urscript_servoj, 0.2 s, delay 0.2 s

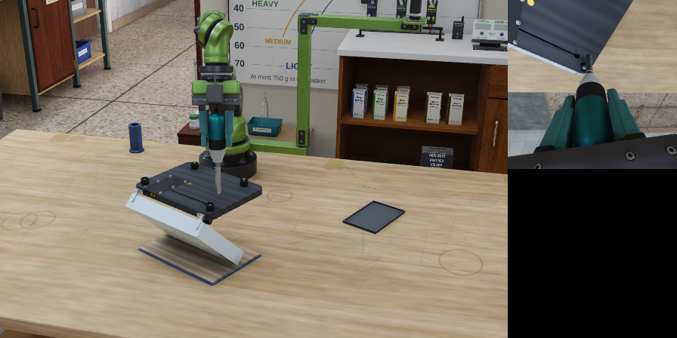R joints -7 34 17 51 -40 95 -22, 541 148 314, 28 7 -96, -23 97 0, 39. Camera 1824 575 840, -88 -24 -40, -26 97 -1
servoj([-0.1251, 0.5863, 0.2906, 0.8878, -0.6967, 1.6647, -0.3861])
rq_move(149)

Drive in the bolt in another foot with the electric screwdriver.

servoj([-0.1306, 0.3181, 0.3280, 1.2830, -0.6017, 1.5065, -0.2203])
rq_move(175)
